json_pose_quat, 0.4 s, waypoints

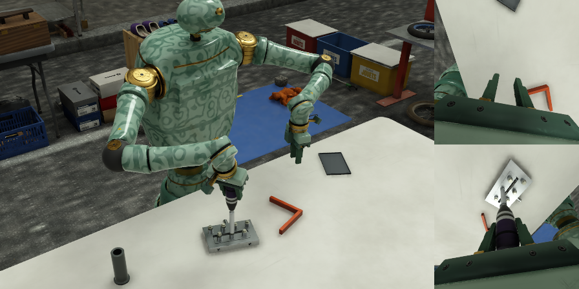R 467 -211 197, -11 33 -94, -94 -34 -1, 37. L 412 172 123, 0 0 -100, 90 -44 0, 32. Base. Camera 1303 -1057 1132, -62 58 -54, 69 72 -1
{"right": {"position": [0.467, -0.211, 0.197], "rotation": [0.106, -0.806, 0.565, 0.141], "gripper": 0.037}, "left": {"position": [0.412, 0.172, 0.123], "rotation": [0.001, 0.849, 0.528, 0.000], "gripper": 0.032}, "base": [0.000, 0.000, 0.000]}

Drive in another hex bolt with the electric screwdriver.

{"right": {"position": [0.467, -0.212, 0.192], "rotation": [0.100, -0.806, 0.566, 0.142], "gripper": 0.027}}
